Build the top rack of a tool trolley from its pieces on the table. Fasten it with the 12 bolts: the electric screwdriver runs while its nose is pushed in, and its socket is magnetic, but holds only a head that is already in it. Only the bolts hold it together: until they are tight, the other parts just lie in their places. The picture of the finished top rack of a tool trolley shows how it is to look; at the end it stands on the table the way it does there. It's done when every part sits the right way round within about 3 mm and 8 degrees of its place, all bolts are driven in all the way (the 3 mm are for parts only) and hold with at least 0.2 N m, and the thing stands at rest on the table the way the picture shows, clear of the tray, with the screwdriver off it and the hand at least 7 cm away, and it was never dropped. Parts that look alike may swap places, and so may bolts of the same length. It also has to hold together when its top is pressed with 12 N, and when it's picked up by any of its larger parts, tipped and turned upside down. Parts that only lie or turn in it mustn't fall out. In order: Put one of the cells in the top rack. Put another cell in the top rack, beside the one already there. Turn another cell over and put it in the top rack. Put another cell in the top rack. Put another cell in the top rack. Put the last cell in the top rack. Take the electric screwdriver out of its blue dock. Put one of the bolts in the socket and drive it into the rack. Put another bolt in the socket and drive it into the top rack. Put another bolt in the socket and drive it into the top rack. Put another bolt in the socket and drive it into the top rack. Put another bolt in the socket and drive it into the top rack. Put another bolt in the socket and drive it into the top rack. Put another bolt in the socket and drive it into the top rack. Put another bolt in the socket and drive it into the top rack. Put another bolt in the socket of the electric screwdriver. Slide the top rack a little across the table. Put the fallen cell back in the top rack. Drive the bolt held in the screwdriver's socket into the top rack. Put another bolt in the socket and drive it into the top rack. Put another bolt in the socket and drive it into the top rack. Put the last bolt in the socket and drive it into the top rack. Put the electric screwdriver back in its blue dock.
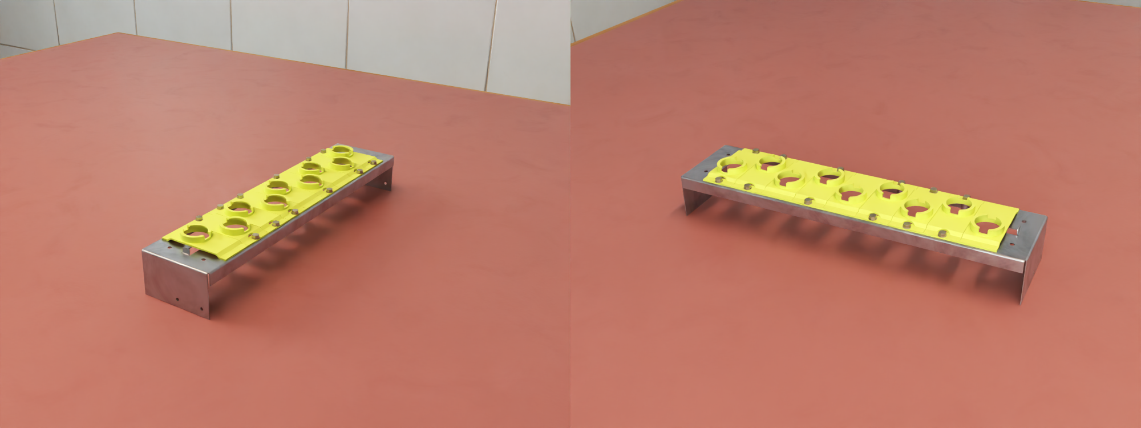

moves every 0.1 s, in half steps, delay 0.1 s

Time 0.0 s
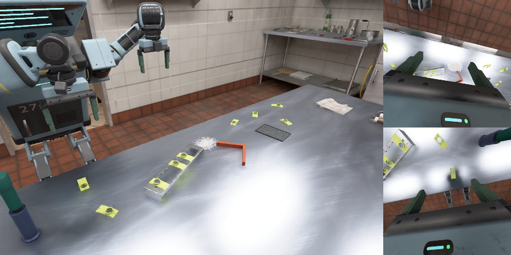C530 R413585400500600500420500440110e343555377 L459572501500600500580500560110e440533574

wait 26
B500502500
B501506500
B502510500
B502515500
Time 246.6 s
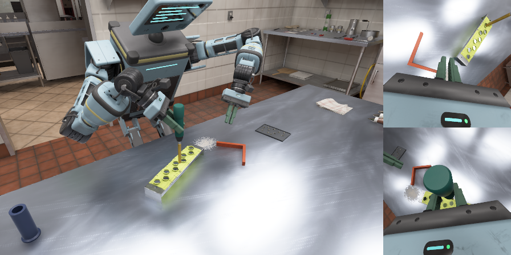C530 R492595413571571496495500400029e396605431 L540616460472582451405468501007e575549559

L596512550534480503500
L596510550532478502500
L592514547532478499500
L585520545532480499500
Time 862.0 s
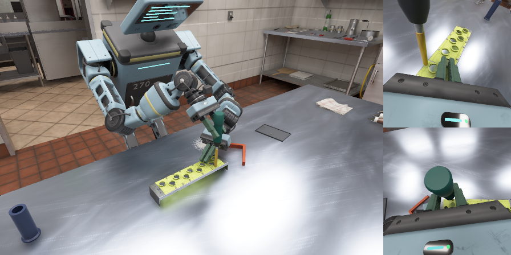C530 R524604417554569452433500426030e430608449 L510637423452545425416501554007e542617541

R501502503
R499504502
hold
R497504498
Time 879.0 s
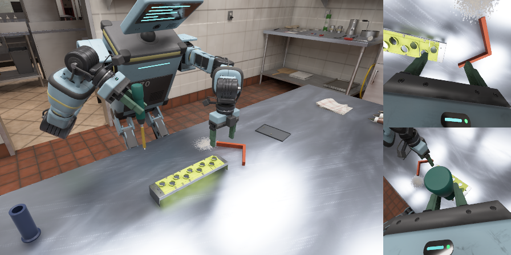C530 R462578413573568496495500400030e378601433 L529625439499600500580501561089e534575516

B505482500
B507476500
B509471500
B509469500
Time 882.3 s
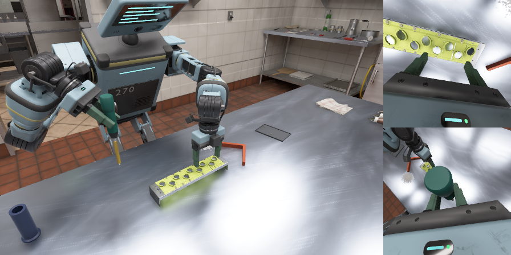C530 R446578392573568496495500400030e362601412 L513633418499600500580501561089e518579495

L500512500
hold
hold
hold
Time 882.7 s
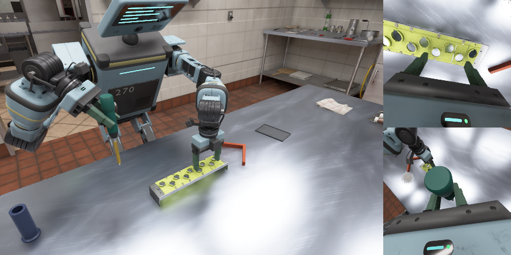C530 R446578392573568496495500400030e362601412 L513636418499600500580501561089e517581495

hold
hold
hold
hold
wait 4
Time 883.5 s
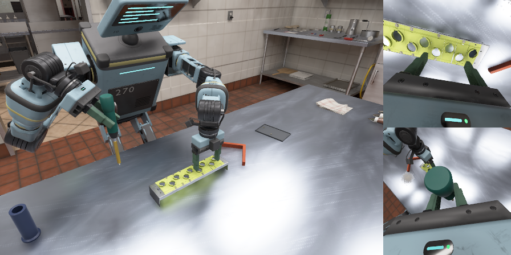C530 R446578392573568496495500400030e362601412 L513636418499600500580501561089e517581495

hold
hold
hold
hold
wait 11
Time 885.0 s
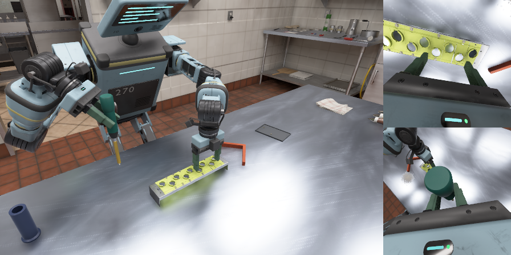C530 R446578392573568496495500400030e362601412 L513636418499600500580501561089e517581495

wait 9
L500502500
L500506500
L499510502501500498500
L499512502
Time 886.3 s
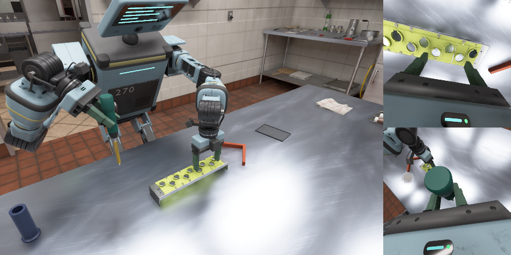C530 R446578392573568496495500400030e362601412 L513637418499600500580501561089e517581495

L499514502
L500512500
L500510500
L498506499
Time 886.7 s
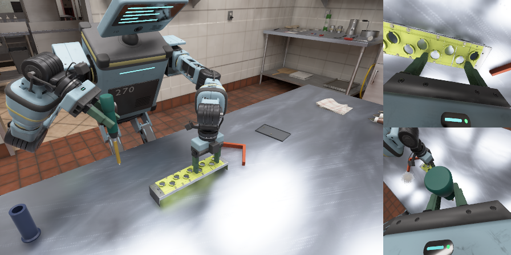C530 R446578392573568496495500400030e362601412 L513639418500600501580500561089e517583495

L500504500
hold
hold
hold
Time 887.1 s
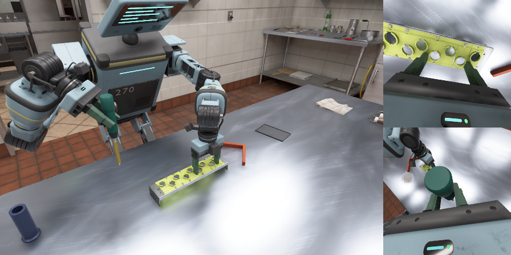C530 R446578392573568496495500400030e362601412 L513641418500600500580500561089e516583495

hold
hold
hold
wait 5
L500500500500500500497
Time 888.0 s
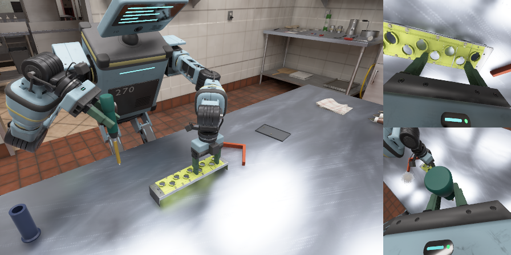C530 R446578392573568496495500400030e362601412 L513640418500600500580500561089e516583495

hold
L498500499500500500495
hold
hold
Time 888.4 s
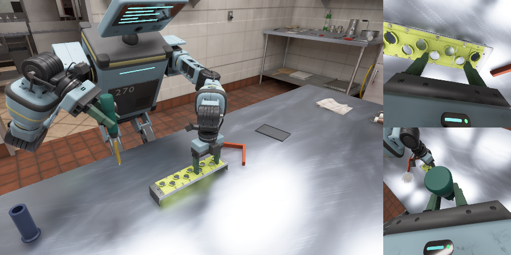C530 R446578392573568496495500400030e362601412 L513640418500600500580500561086e516583495

L499500502500500500506
hold
L500500500
hold
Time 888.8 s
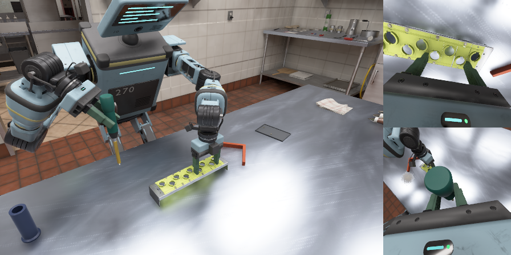C530 R446578392573568496495500400030e362601412 L513640418500600500579500561085e517583495

hold
hold
hold
hold
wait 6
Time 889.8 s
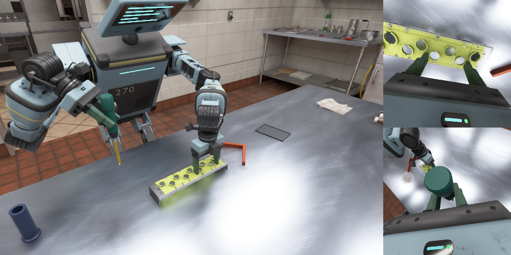C530 R446578392573568496495500400030e362601412 L513640418500600501579500561085e516583495

hold
hold
hold
hold
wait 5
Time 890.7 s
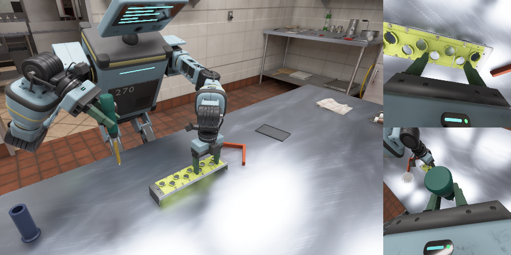C530 R446578392573568496495500400030e362601412 L513640418500600501579500561085e516583495

hold
hold
hold
hold
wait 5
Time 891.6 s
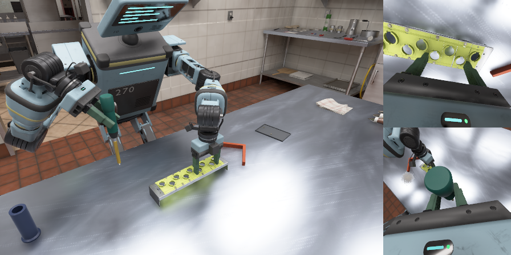C530 R446578392573568496495500400030e362601412 L513640418500600501579500561085e516583495

hold
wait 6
L500500500500500500490
hold
hold
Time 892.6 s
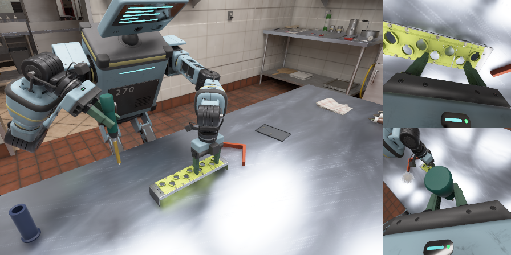C530 R446578392573568496495500400030e362601412 L513640418500600501579500561085e516583495

L500500500500500500495
hold
hold
L500500500500500500505
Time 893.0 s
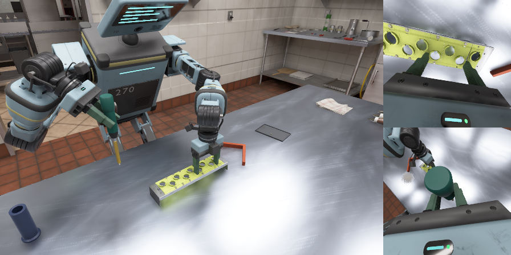C530 R446578392573568496495500400030e362601412 L513640418500600501579500561083e516583495

hold
hold
hold
hold
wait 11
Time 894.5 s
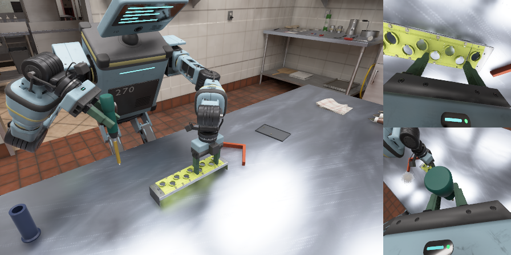C530 R446578392573568496495500400030e362601412 L513640418500600501580500561084e516583495

hold
hold
hold
hold
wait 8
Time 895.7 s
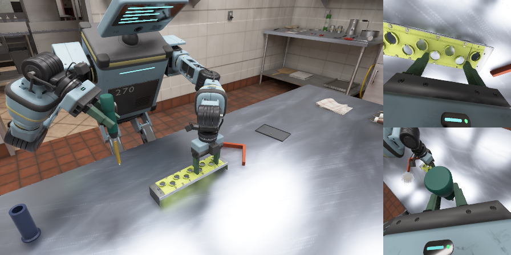C530 R446578392573568496495500400030e362601412 L513640418500600501580500561084e516583495

hold
hold
hold
hold
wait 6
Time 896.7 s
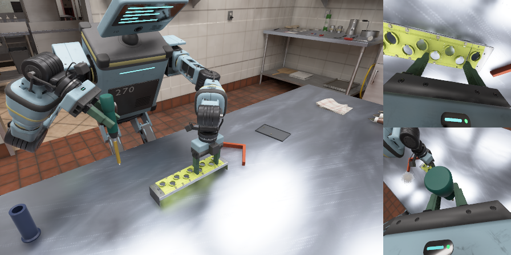C530 R446578392573568496495500400030e362601412 L513640418500600501580500561084e516583495

hold
hold
hold
hold
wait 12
